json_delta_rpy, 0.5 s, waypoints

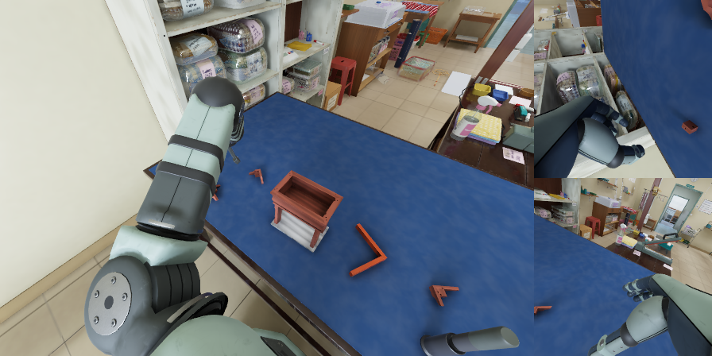R 522 -505 1083, 0 50 -87, 100 0 0, 81, tips 13 -10 103, 18 89 104, 3 89 105, -11 90 102. L 509 623 905, -21 68 -71, -96 -29 1, 20, tips 13 -17 105, 13 -62 106, 6 -37 63, -8 -34 56. Base. Head 39 48. Camera 115 49 1442, 52 42 -74, 63 -77 0

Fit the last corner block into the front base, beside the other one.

{"right": {"position": {"x": 0.0, "y": 0.2, "z": 0.1}, "rotation": {"roll": 0.1, "pitch": 0.0, "yaw": 0.0}}, "left": {"position": {"x": -5.0, "y": 14.8, "z": -98.7}, "rotation": {"roll": 0.2, "pitch": -0.7, "yaw": -0.1}, "thumb": {"thumb_x": 0.1, "thumb_y": 0.7, "thumb_z": 0.0}, "index": {"index_x": 0.2, "index_y": 0.6, "index_z": 0.0}, "middle": {"middle_x": 0.0, "middle_y": 0.6, "middle_z": -0.5}, "ring": {"ring_x": 0.0, "ring_y": 0.0, "ring_z": 0.1}}}
